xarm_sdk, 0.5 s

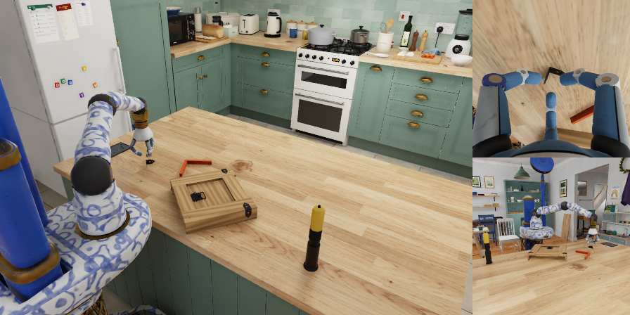R 555 386 55, 0 0 -100, 69 -73 0, 32, tips 0 -25 135, 21 11 132, -20 12 133. Base. Camera -386 -829 868, 71 51 -49, 58 -81 0
arm.set_servo_cartesian([554.9, 385.6, 55.0, 179.9, -0.1, 43.3])
arm.set_gripper_position(193)
arm.move_thumb(0.0, -25.5, 134.7)
arm.move_index(20.6, 11.3, 132.5)
arm.move_middle(-20.5, 11.6, 132.6)
base.move(0.0, 0.0, 0.0)

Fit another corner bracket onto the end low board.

arm.set_servo_cartesian([559.5, 376.3, 47.7, 180.0, -0.1, 23.6])
arm.set_gripper_position(178)
arm.move_thumb(0.0, -29.0, 131.7)
arm.move_index(16.9, 9.3, 130.4)
arm.move_middle(-16.8, 9.6, 130.5)
